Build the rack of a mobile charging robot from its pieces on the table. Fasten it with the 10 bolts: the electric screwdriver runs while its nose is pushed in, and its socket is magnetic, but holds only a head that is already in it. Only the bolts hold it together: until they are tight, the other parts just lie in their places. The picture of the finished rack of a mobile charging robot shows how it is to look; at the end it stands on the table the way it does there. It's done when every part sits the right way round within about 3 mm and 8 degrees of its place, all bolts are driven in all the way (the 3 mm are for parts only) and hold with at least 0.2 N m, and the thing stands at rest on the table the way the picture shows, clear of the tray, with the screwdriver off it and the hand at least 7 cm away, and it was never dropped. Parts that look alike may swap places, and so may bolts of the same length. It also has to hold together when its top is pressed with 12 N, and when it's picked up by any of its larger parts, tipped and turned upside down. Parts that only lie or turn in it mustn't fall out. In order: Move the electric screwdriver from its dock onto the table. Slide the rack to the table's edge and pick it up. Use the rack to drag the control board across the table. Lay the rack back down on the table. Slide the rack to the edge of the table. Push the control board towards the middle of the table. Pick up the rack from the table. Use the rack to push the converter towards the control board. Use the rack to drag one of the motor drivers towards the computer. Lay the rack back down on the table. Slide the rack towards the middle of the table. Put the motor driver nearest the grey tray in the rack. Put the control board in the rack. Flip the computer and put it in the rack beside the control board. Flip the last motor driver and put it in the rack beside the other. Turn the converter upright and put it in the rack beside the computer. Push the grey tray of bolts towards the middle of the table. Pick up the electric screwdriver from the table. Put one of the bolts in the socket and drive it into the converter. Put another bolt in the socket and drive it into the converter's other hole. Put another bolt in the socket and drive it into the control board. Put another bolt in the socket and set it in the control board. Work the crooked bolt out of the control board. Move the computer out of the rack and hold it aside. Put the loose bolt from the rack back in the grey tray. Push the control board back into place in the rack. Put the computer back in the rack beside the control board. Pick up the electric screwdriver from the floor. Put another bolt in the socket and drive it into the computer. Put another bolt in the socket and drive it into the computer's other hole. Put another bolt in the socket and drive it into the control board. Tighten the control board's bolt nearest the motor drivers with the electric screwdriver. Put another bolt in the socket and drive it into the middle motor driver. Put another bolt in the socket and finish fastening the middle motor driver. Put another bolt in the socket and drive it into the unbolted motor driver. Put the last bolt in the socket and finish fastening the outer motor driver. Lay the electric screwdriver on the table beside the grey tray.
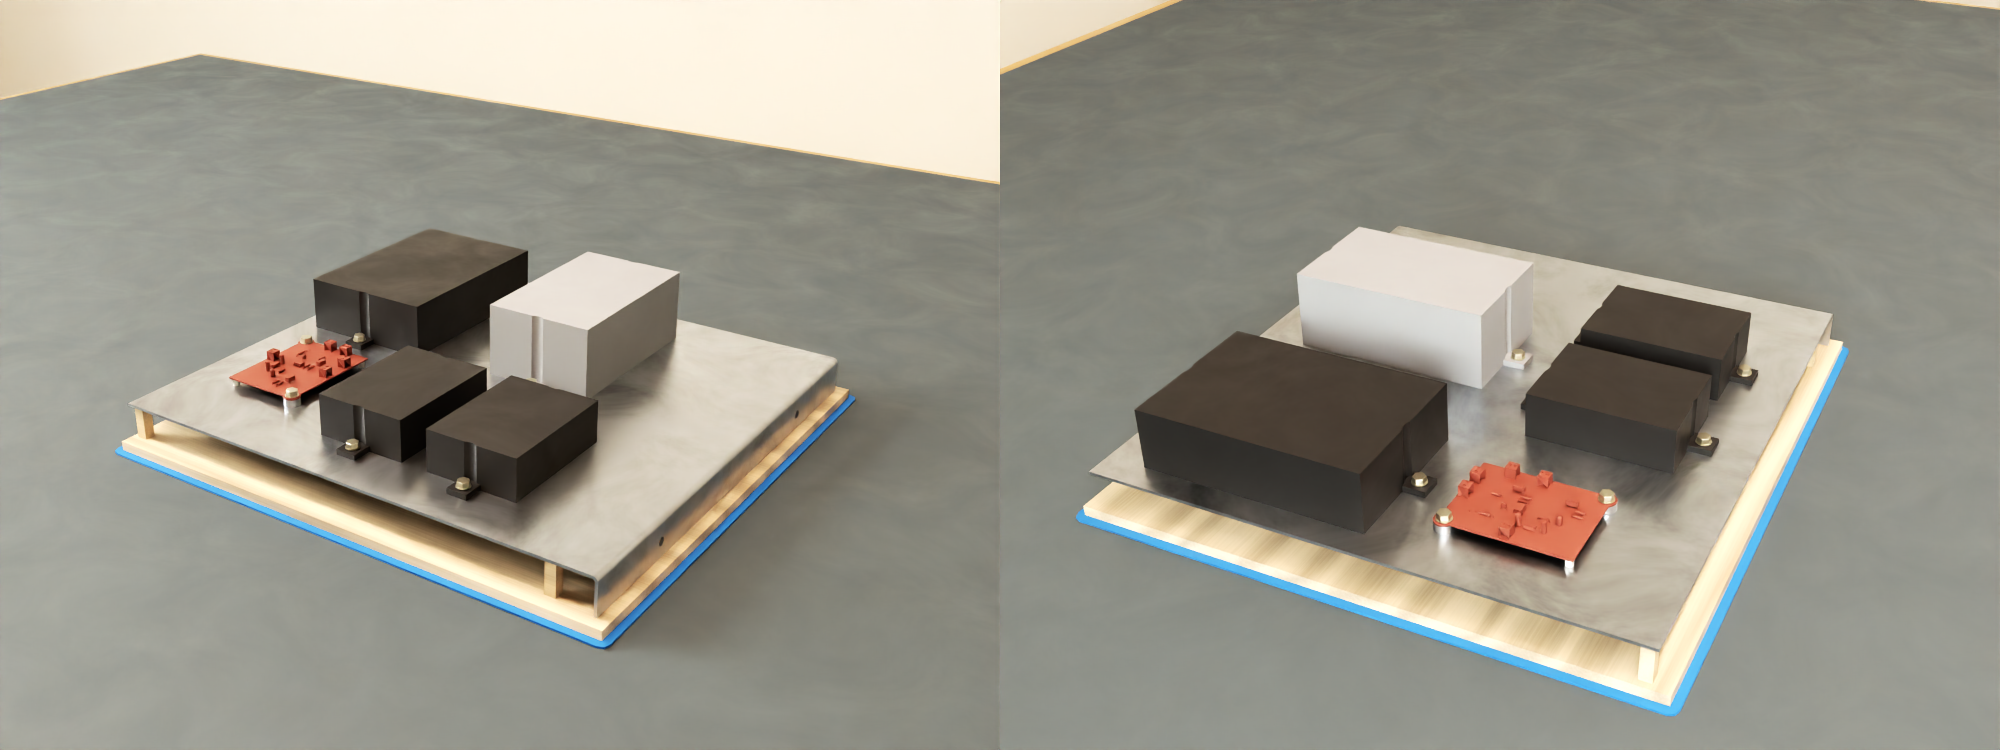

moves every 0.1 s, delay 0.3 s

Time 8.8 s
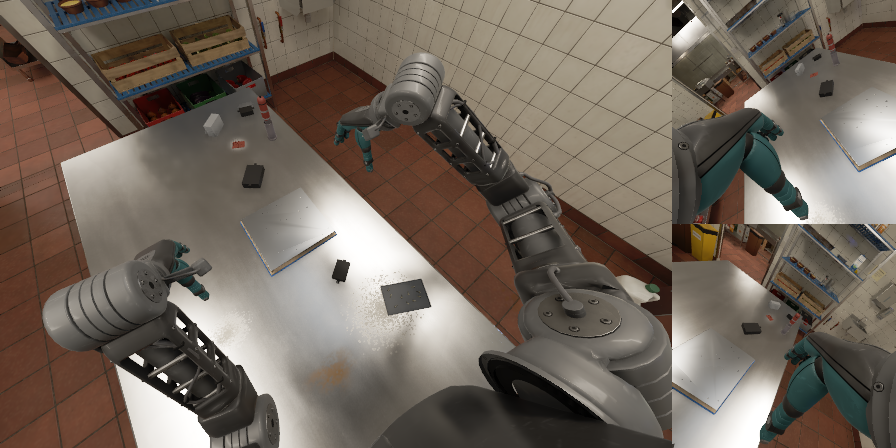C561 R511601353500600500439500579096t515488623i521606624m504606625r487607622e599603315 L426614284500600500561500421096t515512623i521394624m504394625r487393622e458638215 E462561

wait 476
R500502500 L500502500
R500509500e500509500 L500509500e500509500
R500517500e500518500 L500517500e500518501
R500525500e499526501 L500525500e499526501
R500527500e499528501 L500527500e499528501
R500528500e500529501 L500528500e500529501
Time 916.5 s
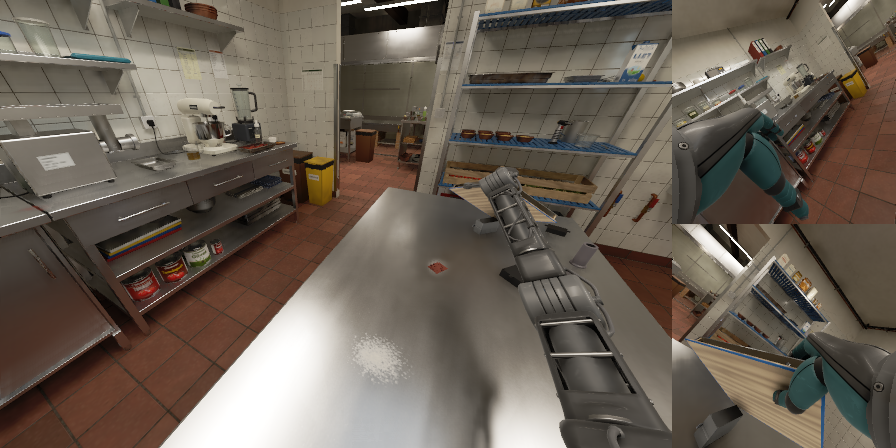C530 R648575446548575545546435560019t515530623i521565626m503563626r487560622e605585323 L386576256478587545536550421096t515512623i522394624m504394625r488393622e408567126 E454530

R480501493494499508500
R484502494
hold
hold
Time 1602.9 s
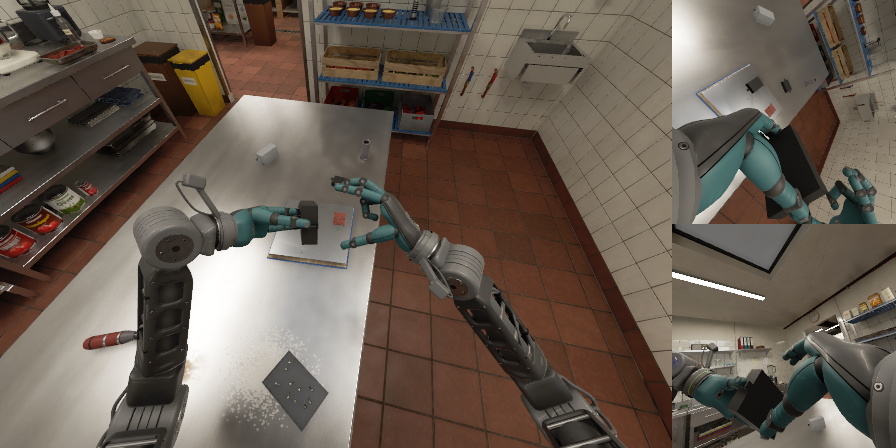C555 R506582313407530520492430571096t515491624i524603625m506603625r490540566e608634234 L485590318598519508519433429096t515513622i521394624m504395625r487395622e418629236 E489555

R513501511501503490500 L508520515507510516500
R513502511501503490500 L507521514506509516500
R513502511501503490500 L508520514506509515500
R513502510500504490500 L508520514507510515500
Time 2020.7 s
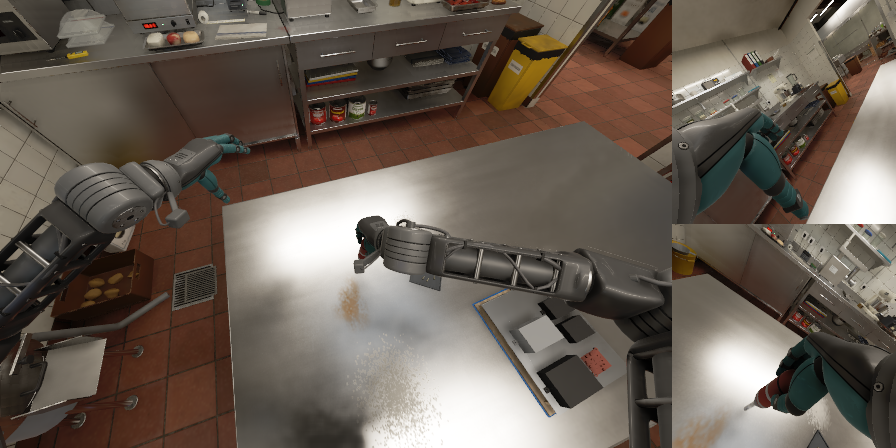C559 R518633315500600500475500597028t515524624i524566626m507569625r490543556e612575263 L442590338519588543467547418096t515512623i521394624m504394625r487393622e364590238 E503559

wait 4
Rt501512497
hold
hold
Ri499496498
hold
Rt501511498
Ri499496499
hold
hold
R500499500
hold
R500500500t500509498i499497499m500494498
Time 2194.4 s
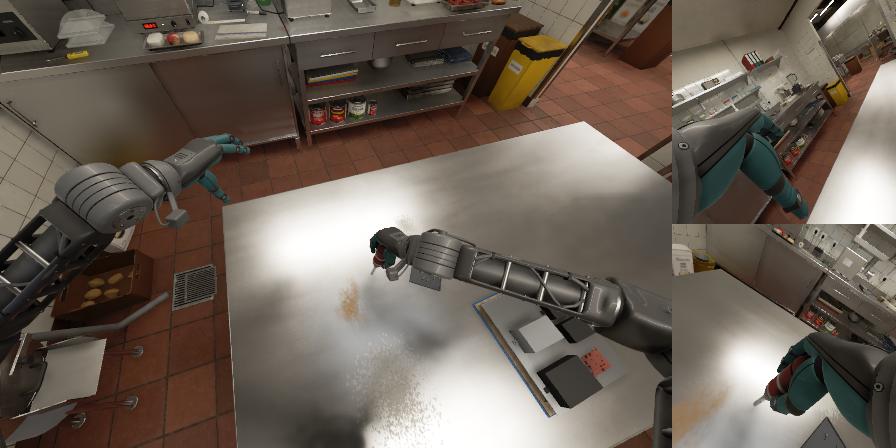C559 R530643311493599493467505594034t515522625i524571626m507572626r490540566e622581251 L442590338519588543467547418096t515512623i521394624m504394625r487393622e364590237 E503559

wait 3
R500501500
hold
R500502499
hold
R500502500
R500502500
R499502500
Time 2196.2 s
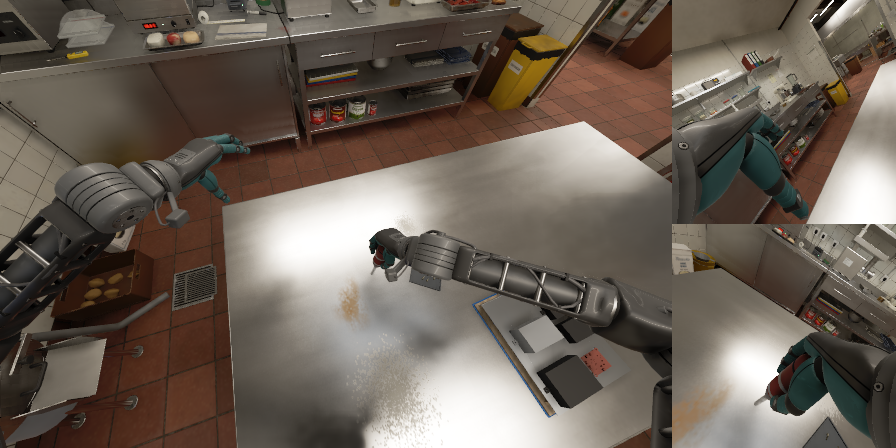C559 R529644311493599493467505594034t515522625i524571626m507572626r490540566e622582251 L442590338519588543467547418096t515512623i521394624m504394625r487393622e364590237 E503559

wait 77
R501500500500500499500
R502499500501500498500
R502499499501500498500t500506500i500494500m499494500
hold
R500500500500500499500t500502500i500494500m500499500
Rt500504499i499499500m500498499
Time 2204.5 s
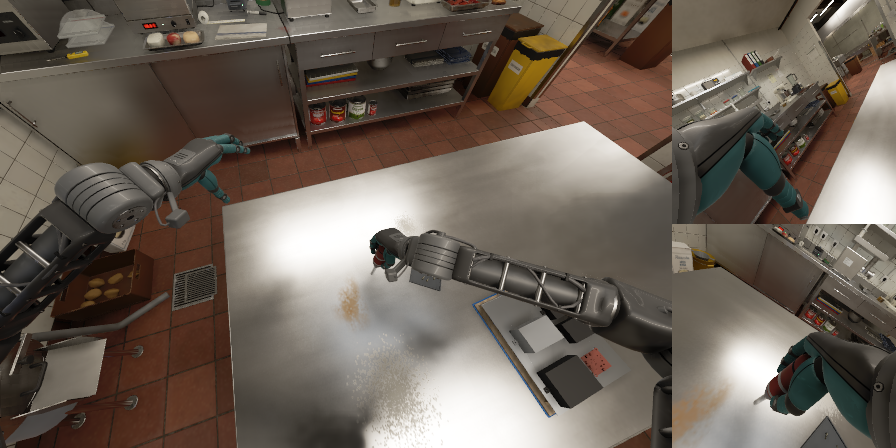C559 R530644311494600493467505594034t515522625i524571626m507572626r490540566e622581251 L442590338519588543467547418096t515512623i521394624m504394625r487393622e364590237 E503559

Ri499499499r500501499
Rr500501498
hold
hold
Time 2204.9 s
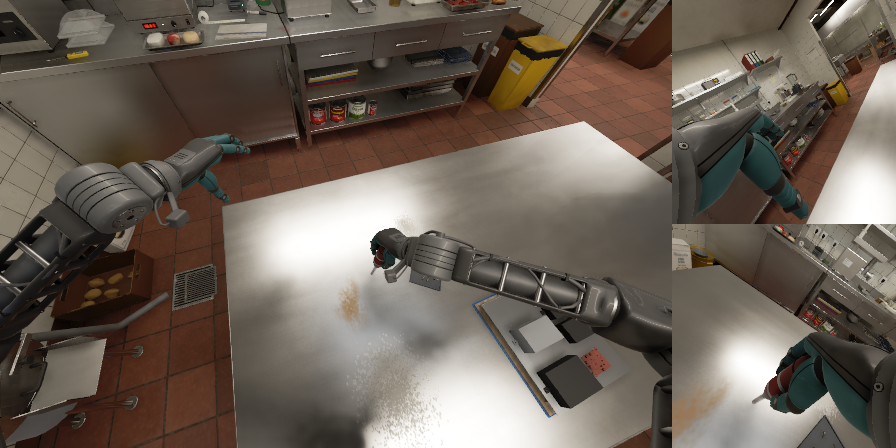C559 R530644311496600494467505594030t515523625i524568626m506570626r490540566e622581251 L442590338519588543467547418096t515512623i521394624m504394625r487393622e364590237 E503559

hold
hold
Rr500500499
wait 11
R500501500
R500502500
hold
R500502499i500499500
R500503499t499504499
hold
R500504499
R500500500
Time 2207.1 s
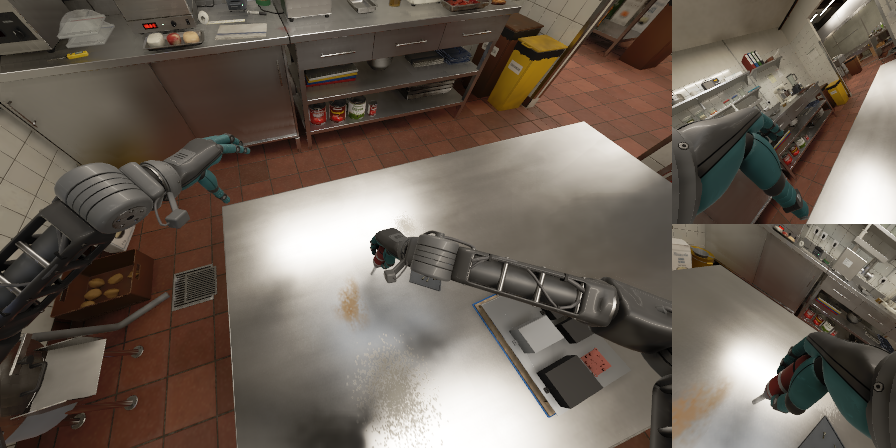C559 R530644311496600494467505594030t515524625i524568625m506569626r490541563e622581251 L442590338519588543467547418096t515512623i521394624m504394625r487393622e364590237 E503559

hold
hold
hold
hold
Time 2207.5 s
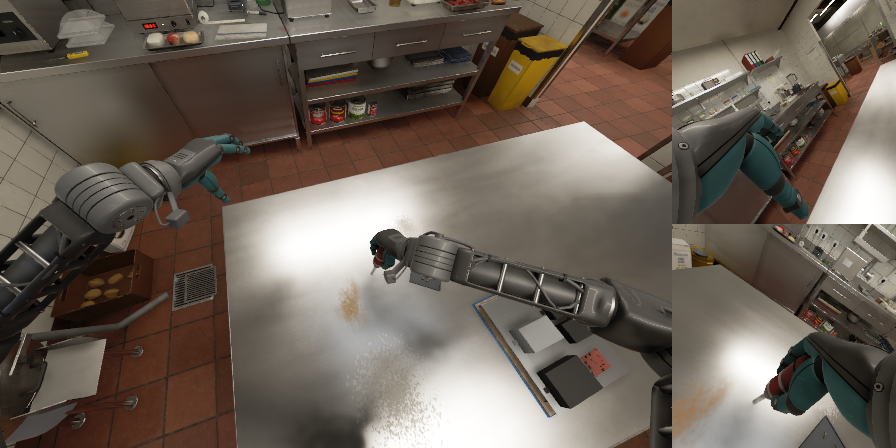C559 R530645311496600494467505594030t515524624i524569625m506569626r490541563e622582251 L442590338519588543467547418096t515512623i521394624m504394625r487393622e364590237 E503559

hold
hold
hold
Rt500504500
hold
hold
hold
hold
hold
hold
hold
hold
hold
hold
hold
hold
hold
hold
hold
Rt500504499
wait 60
R500501499499500500500
R500501500497499499500
Ri500498500
R500501500498500499500
R500502499
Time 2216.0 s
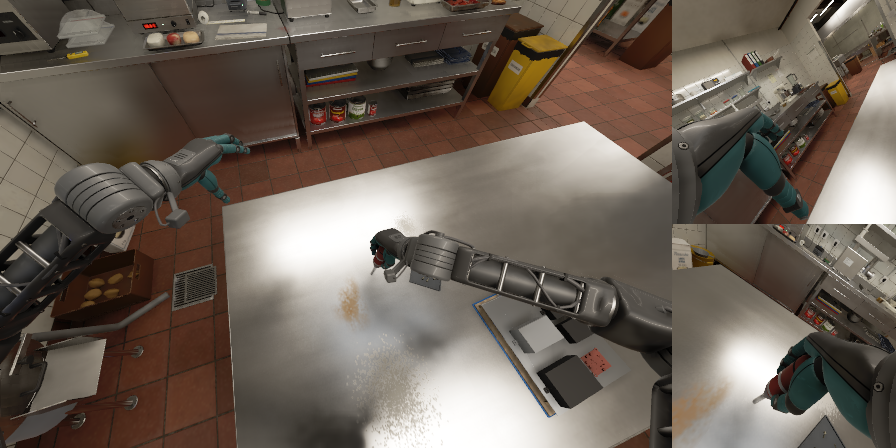C559 R530644311496600493467506594030t515524625i524569626m506569626r490541563e622582251 L442590338519588543467547418096t515512623i521394624m504394625r487393622e364590237 E503559

R499503499
hold
R500503499
R500503499
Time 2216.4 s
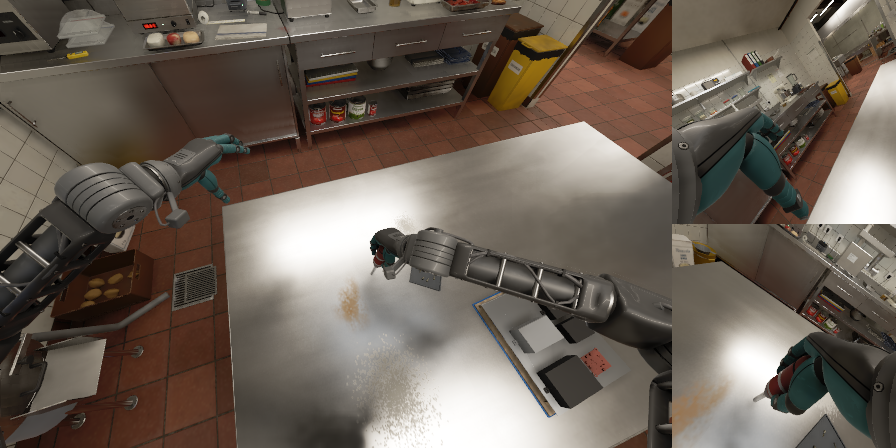C559 R530644311497599490467508594030t515524625i524569626m506569626r490541563e621581252 L442590338519588543467547418096t515512623i521394624m504394625r487393622e364590237 E503559

R500504499
R500500499
hold
Rt501504499
Ri499498499
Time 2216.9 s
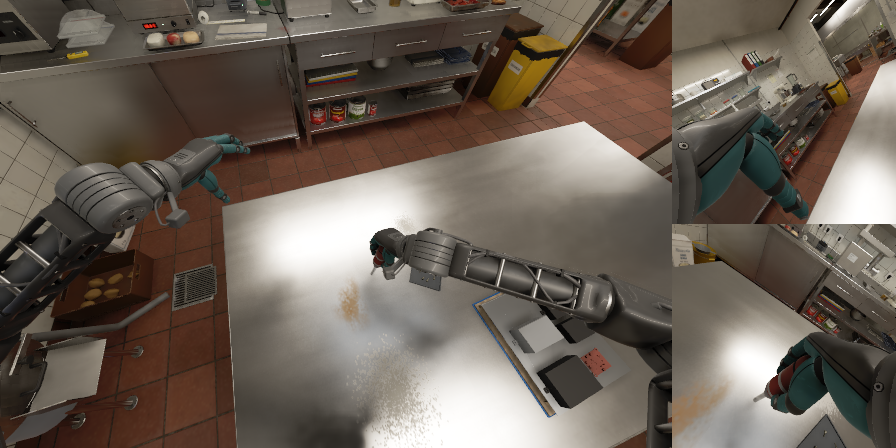C559 R530645311497599490467508594030t515524625i524569626m506569626r490541563e621582252 L442590338519588543467547418096t515512623i521394624m504394625r487393622e364590237 E503559

hold
hold
hold
hold
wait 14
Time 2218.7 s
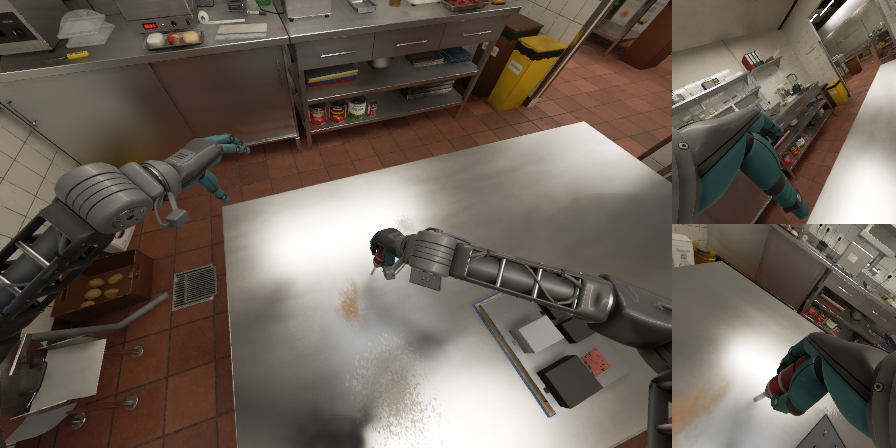C559 R530645311497599490467508594030t515524625i524569625m506569626r490541563e621581252 L442590338519588543467547418096t515512623i521394624m504394625r487393622e364590237 E503559

hold
hold
hold
hold
hold
Rt501503500
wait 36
Rt500504499
hold
R500502499
hold
R500503499
R500503500
R500504499
hold
R500500500
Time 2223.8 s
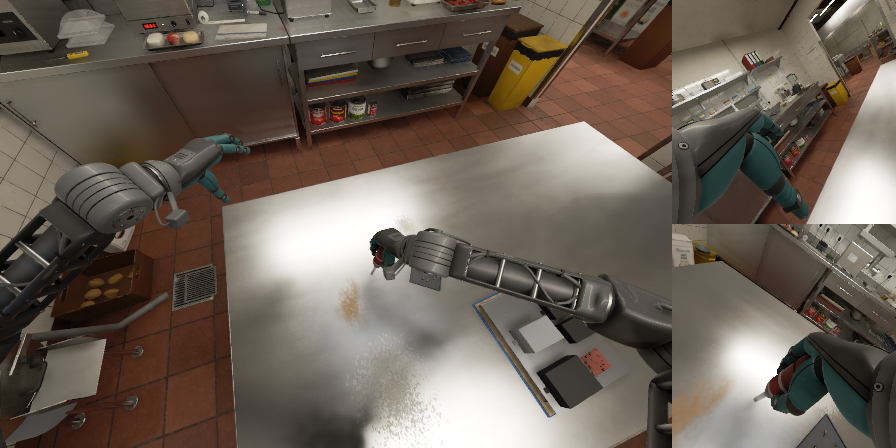C559 R530645311497599490467508594030t515524624i524569625m506569626r490541563e621582252 L442590338519588543467547418096t515512623i521394624m504394625r487393622e364590237 E503559

hold
hold
R500501499
hold
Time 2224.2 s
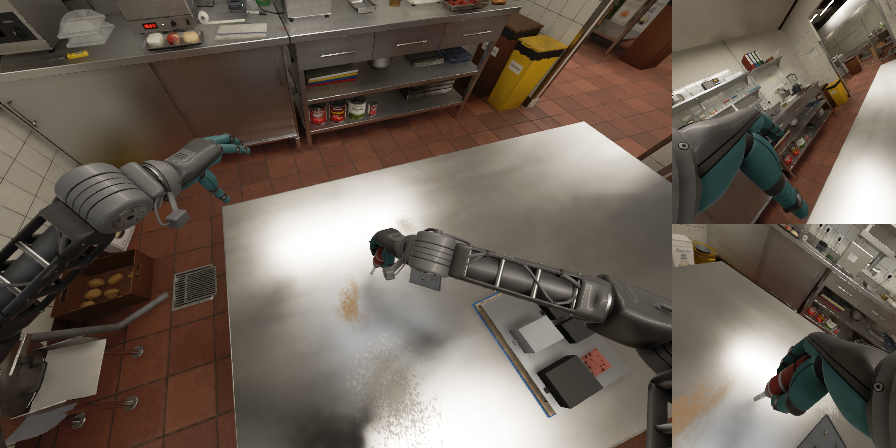C559 R530645311497599490467508594030t515524624i524569625m506569626r490541563e621582252 L442590338519588543467547418096t515512623i521394624m504394625r487393622e364590237 E503559

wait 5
R500502499t501511498i499494499m500494498
Rt502522494i499489497m500489496r500500498
Rt503532489i498484496m499484494r500500497
R500502499i498484495
Rr500501497
hold
Rr500501497
hold
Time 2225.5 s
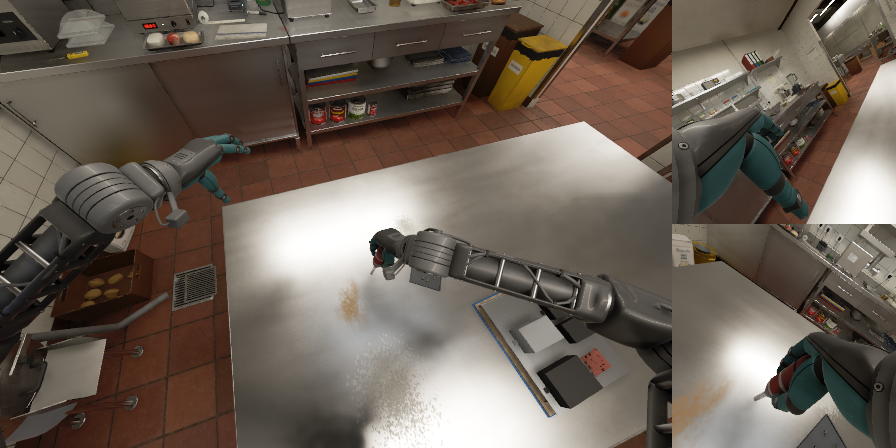C559 R530645311497599490467508594027t515526624i524568625m505568625r490541561e621582252 L442590338519588543467547418096t515512623i521394624m504394625r487393622e364590237 E503559

Rr500501497
hold
hold
hold
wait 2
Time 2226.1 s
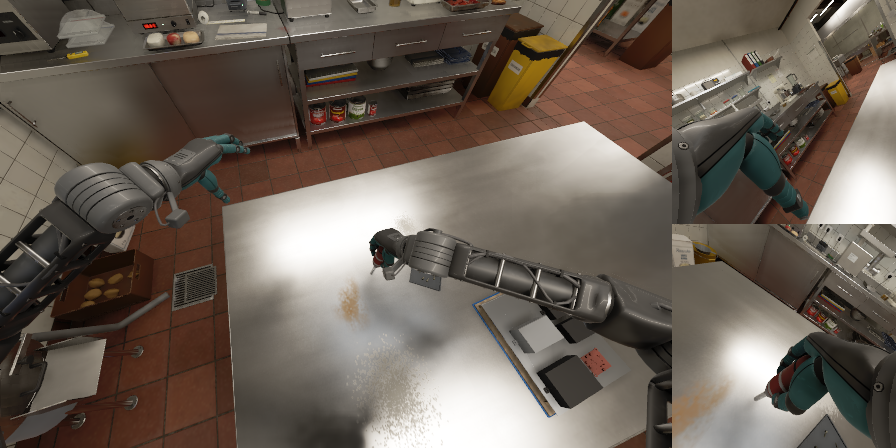C559 R530645311497599490467508594027t515526624i524568625m505568625r489543556e621582252 L442590338519588543467547418096t515512623i521394624m504394625r487393622e364590237 E503559

R501495500
R501487500
R500480500
R500475501
R500481502
hold
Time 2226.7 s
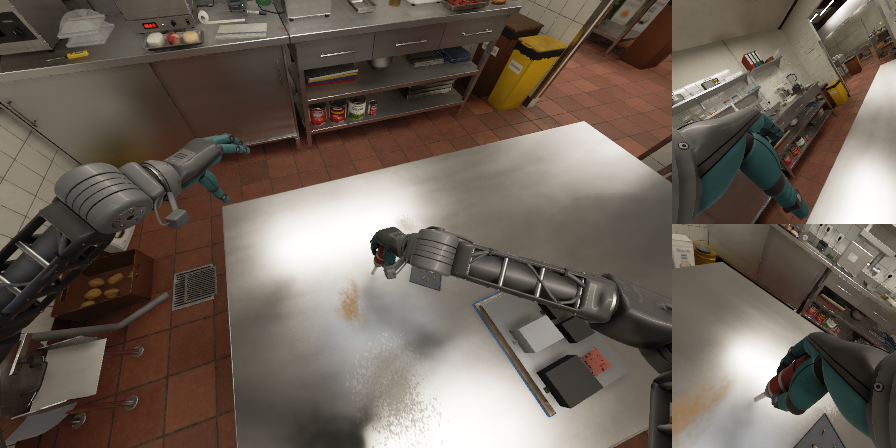C559 R530642311497599490467509594027t515526624i524568625m505568625r489543556e621581252 L442590338519588543467547418096t515512623i521394624m504394625r487393622e364590238 E503559

hold
hold
hold
hold
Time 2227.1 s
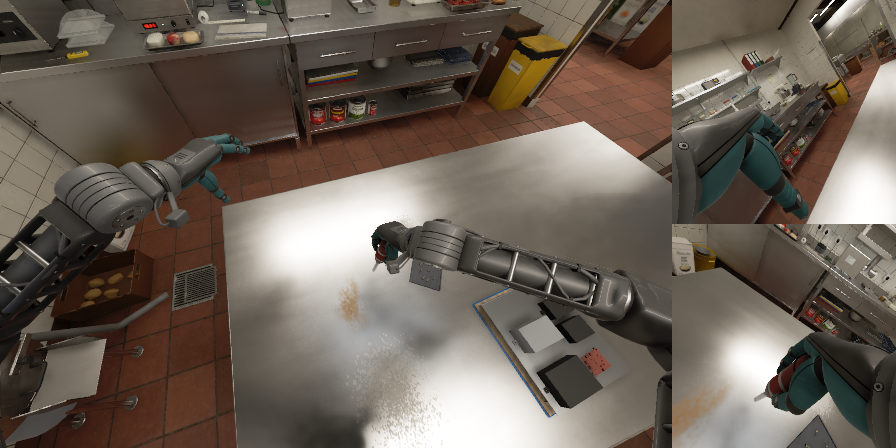C559 R530637311497599490467509594027t515526624i524568625m505568625r489543556e622579252 L442590338519588543467547418096t515512623i521394624m504394625r487393622e364590238 E503559

Ri497484495
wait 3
Rm501485494
hold
hold
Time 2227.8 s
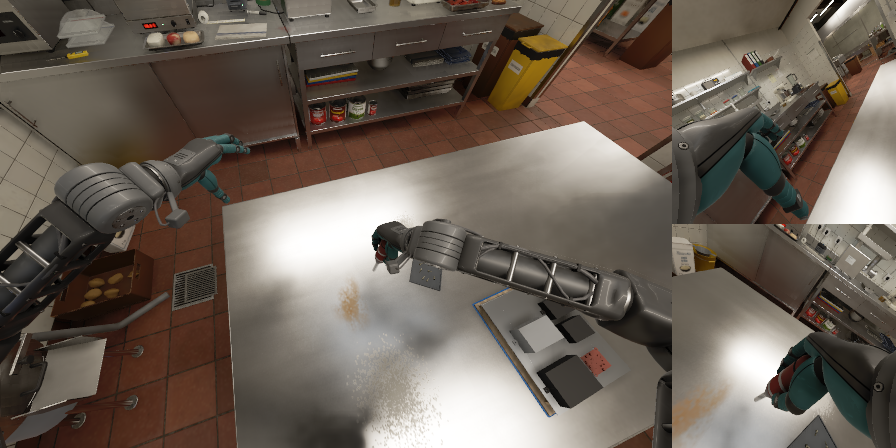C559 R530637311497599490467508594027t515526624i523568625m505568625r489543556e622579252 L442590338519588543467547418096t515512623i521394624m504394625r487393622e364590238 E503559

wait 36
Ri498484495
hold
Rm499485494
hold
hold
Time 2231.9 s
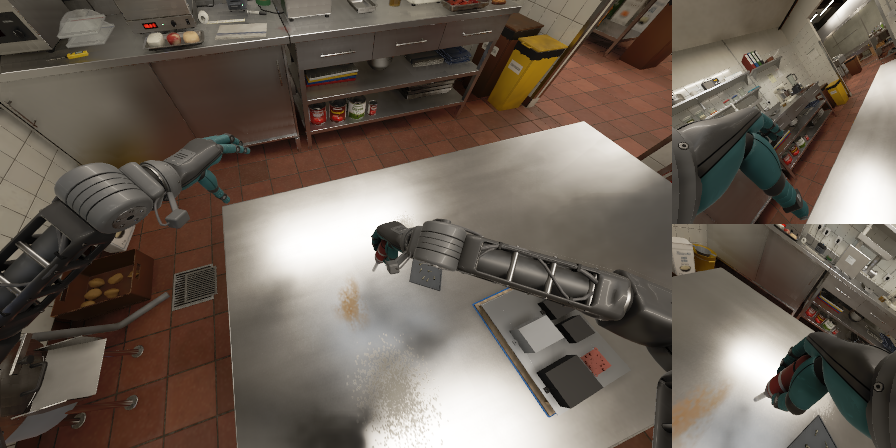C559 R530637311497599490467508594027t515526624i524568625m507568625r489543556e622579252 L442590338519588543467547418096t515512623i521394624m504394625r487393622e364590238 E503559

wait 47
Rt502531489
hold
hold
hold
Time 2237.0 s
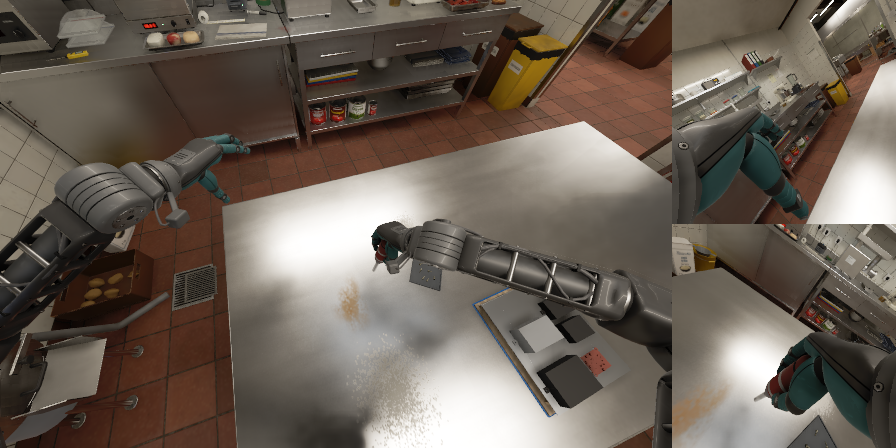C559 R530637311497599490467508594027t515526624i524568625m506568625r489543556e622579252 L442590338519588543467547418096t515512623i521394624m504394625r487393622e364590238 E503559

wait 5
Rt503531488
hold
hold
Rt503531489
Rm500485495
hold
hold
Rm500485494
hold
hold
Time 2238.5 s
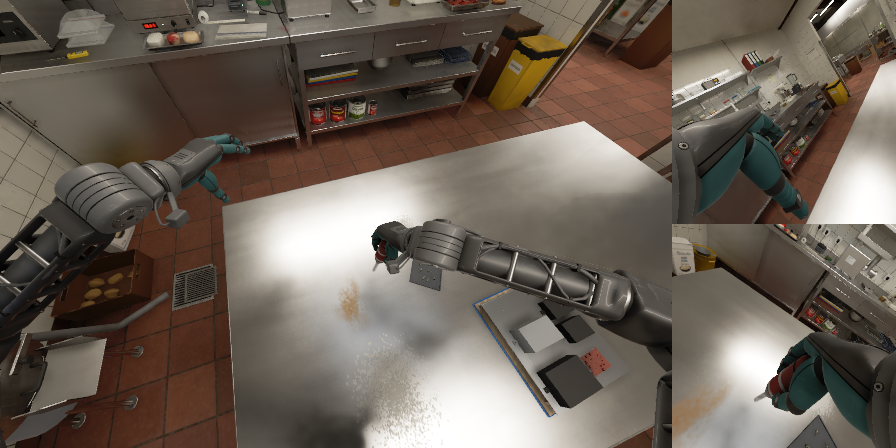C559 R530637311497599490467508594027t514526624i524568625m506569626r489543556e622579252 L442590338519588543467547418096t515512623i521394624m504394625r487393622e364590238 E503559

hold
hold
Rt504531488
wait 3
Rt503531489
hold
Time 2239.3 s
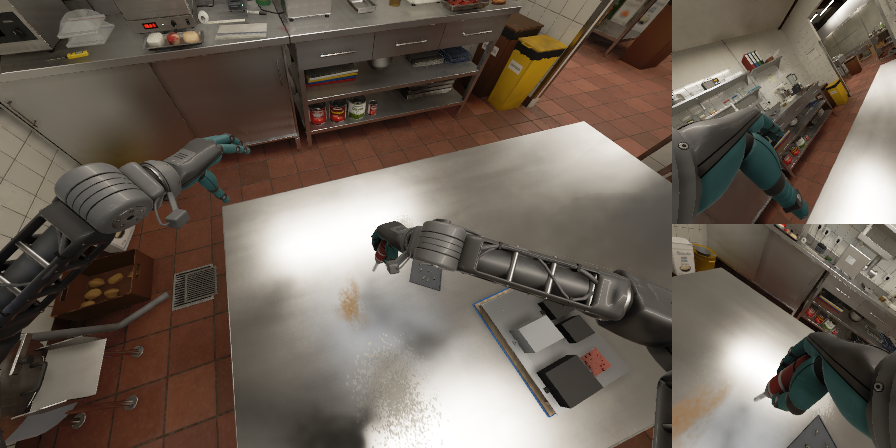C559 R530637311497599490467508594027t515526624i524568625m506569626r489543556e622579252 L442590338519588543467547418096t515512623i521394624m504394625r487393622e364590238 E503559

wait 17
R500497500
R500487500t504531488
R500475501
R500462501
R500456501e501481502
R500460500t503531489
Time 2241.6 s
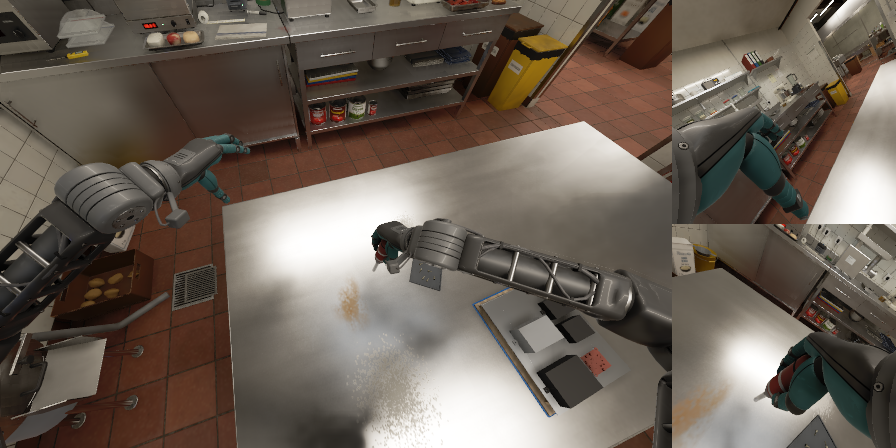C559 R530635311497599490467509594027t515526624i524568625m506568626r489543556e622578252 L442590338519588543467547418096t515512623i521394624m504394625r487393622e364590238 E503559

R500471500
R500484500
hold
hold
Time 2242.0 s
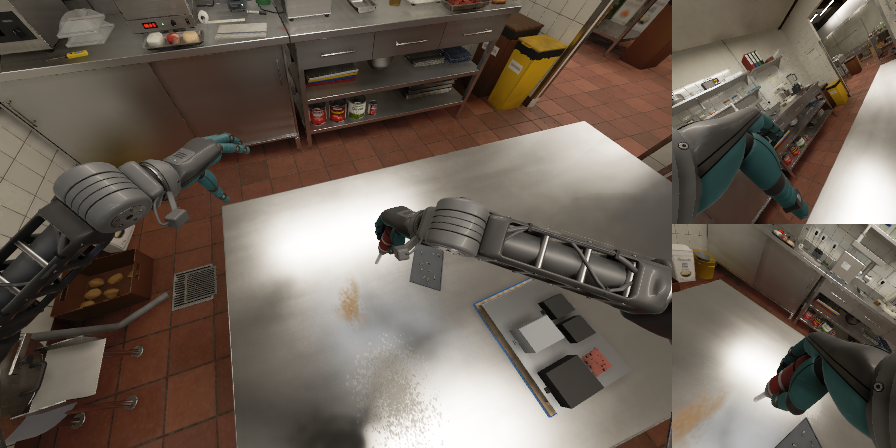C559 R530619311497599490467508594027t515526624i524568625m506568626r489543556e622571253 L442590338519588543467547418096t515512623i521394624m504394625r487393622e364590238 E503559

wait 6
R500498500 L500499500
R500496500 L500497500e500495499
R500494500 L500495500
hold
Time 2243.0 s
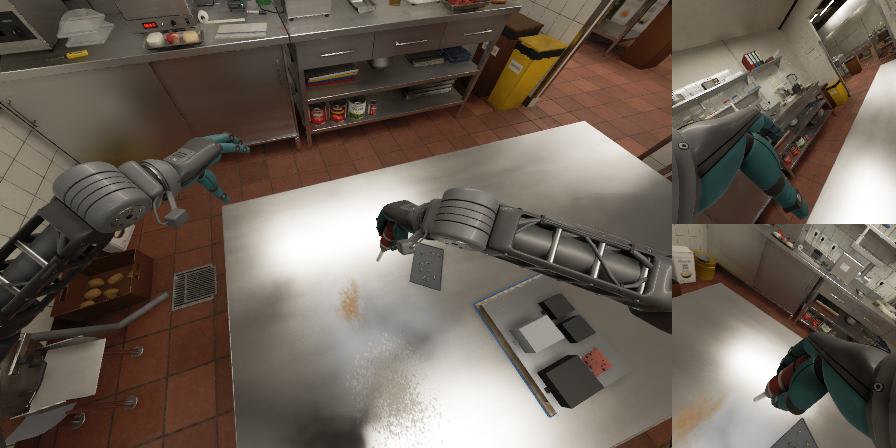C559 R530615311497599490467508594027t515526624i524568625m506568626r489543556e622570253 L442590338519588543467547418096t515512623i521394624m504394625r487393622e364590238 E503559

hold
L500499500
R500498501
hold
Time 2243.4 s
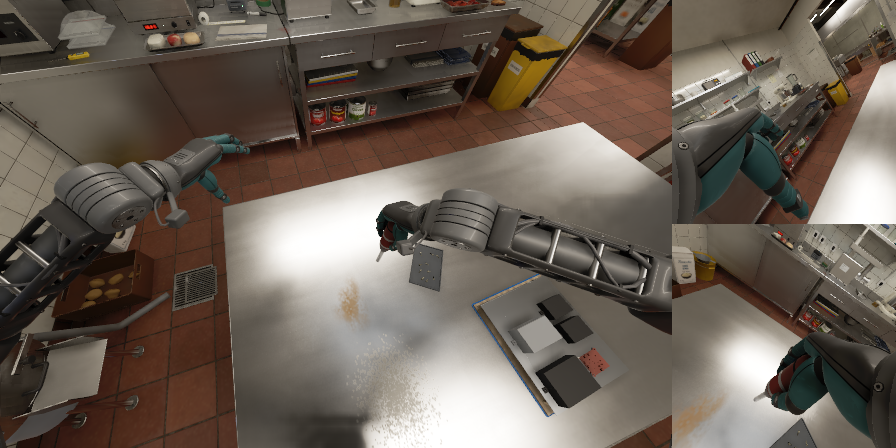C559 R530618310497599490468508594027t515526624i524568625m506568626r489543556e622573251 L443593337519588542466547418096t515512623i521394624m504394625r487393622e364593238 E503559

hold
hold
hold
hold
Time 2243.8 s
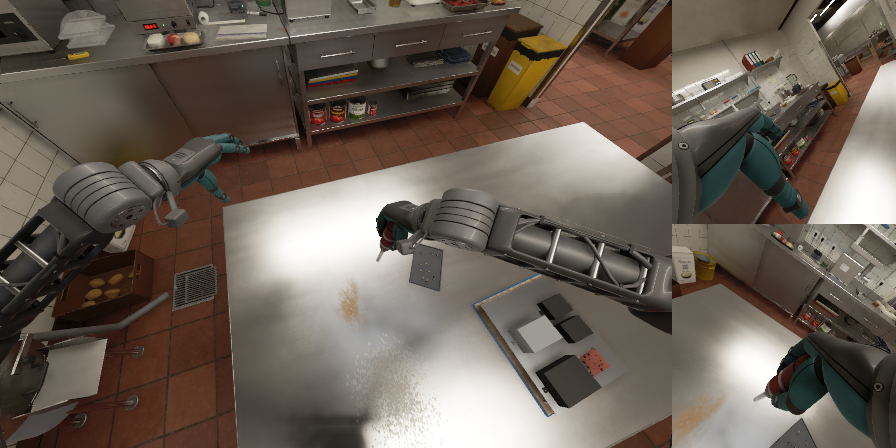C559 R530618310497599490468508594027t515526624i524568625m506568626r489543556e622573251 L443592337519588542466547418096t515512623i521394624m504394625r487393622e364592238 E503559

B500500496
B500500487
B500500475
B500500463
B500500453
Rm499485494 B500500443
B500500435
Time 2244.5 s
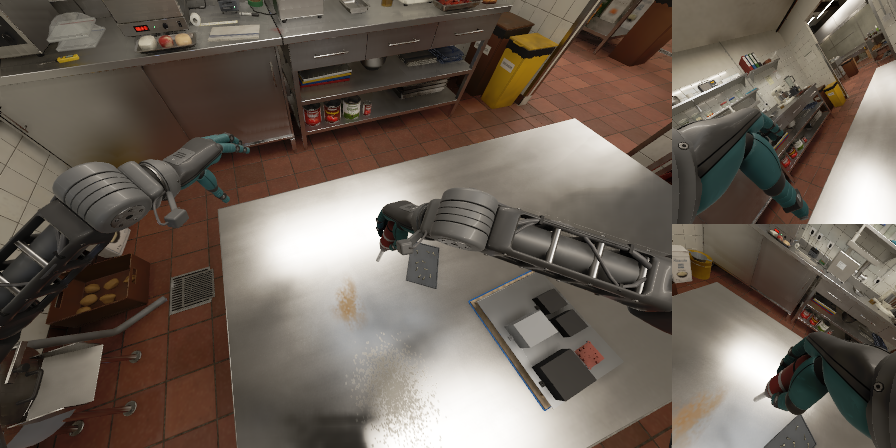C559 R531617309497599490471508595027t515526624i524568625m506568626r489543556e621572247 L444591339521588542463547420096t515512623i521394624m504394625r487393622e362591242 E503559

B500500428
B500500423
B500500419
B500500417
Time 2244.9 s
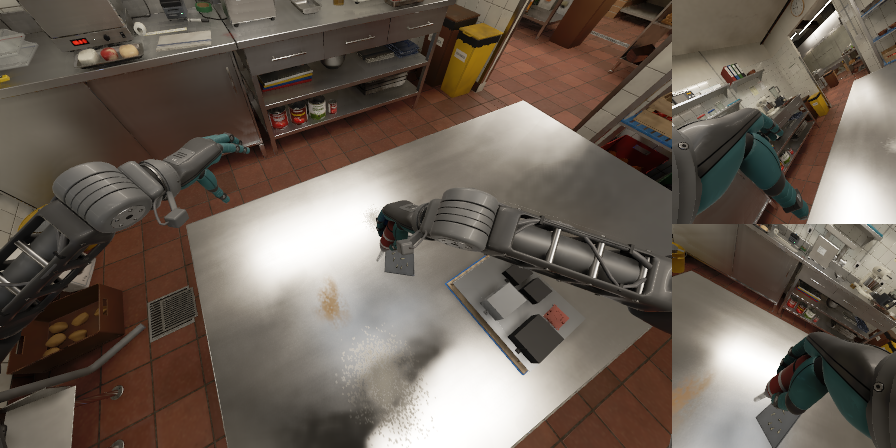C559 R536617310497599490470508595027t515526624i524568625m506568626r489543556e627571249 L449591339520588542464547419096t515512623i521394624m504394625r487393622e368591241 E503559

B500500417
B500500419
L500500500 B500500422
B500501426
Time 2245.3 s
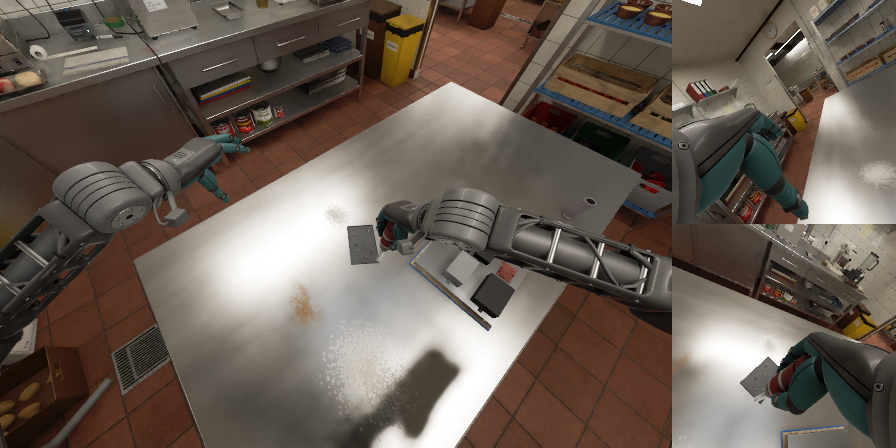C559 R534618316497599490470508595027t515526624i524568625m505568626r489543556e625573255 L448592346520589542464546419096t515512623i521394624m504394625r487393622e366593248 E503559

Rt502530489 B501501433
B501500441
B500500450
B499500459
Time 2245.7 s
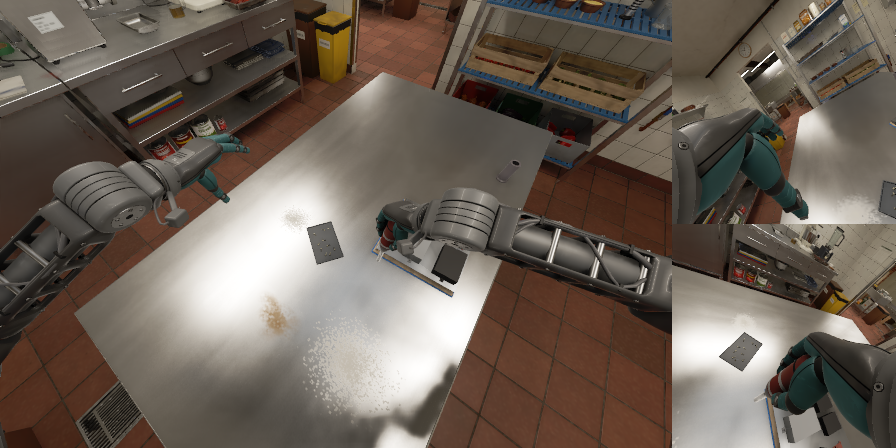C559 R536615311497599490469508595027t515526624i524568625m505568626r489543556e626570251 L449589340520589542465547419096t515512623i521394624m504394625r487393622e368589242 E503559

B500500470
B500500482
hold
hold
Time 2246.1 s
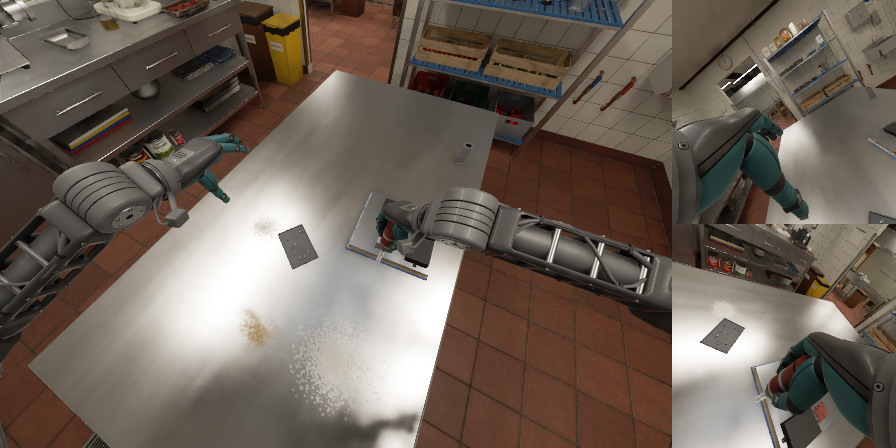C559 R533617311497599490468508594027t515526624i524568625m505568626r489543556e624572252 L445591339519589542466546418096t515512623i521394624m504394625r487393622e366592239 E503559

hold
hold
hold
hold
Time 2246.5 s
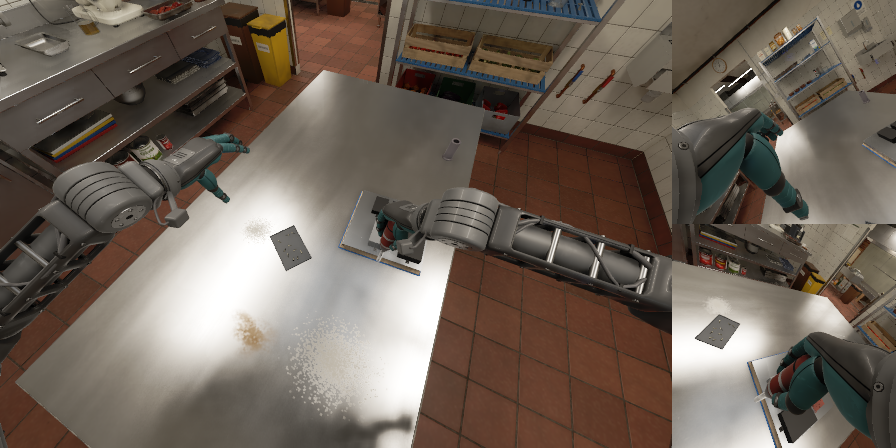C559 R531616312497599490467508594027t515526624i524568625m505568626r489543556e624571254 L444590339519588543467547418096t515512623i521394624m504394625r487393622e365591238 E503559

hold
hold
hold
hold
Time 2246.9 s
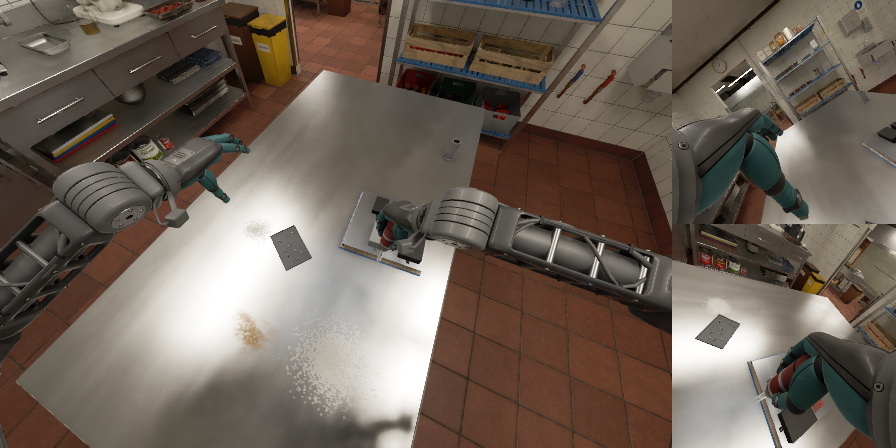C559 R531616312497599490467508594027t515526624i524568625m505568626r489543556e624571254 L444590339519588543467547418096t515512623i521394624m504394625r487393622e365591238 E503559

hold
hold
hold
hold
hold
hold
R500499500 L500500500
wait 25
Li499500500m500513501r500507501
Li497500500m500543488r500534498
Li495500500m501558464r502562474
Lm502543455r502554452
Lm502519466r503528450
